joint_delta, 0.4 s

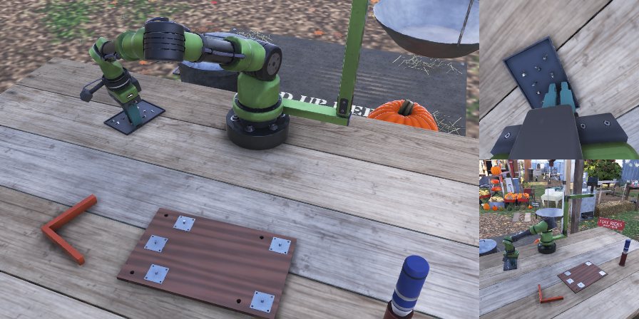R joints 16 62 -74 116 35 76 71, 85 -331 778, -18 10 -98, 50 87 0, 11. Camera 966 331 1502, -72 -29 -64, -36 93 -1

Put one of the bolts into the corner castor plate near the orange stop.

R500501501500502499500493
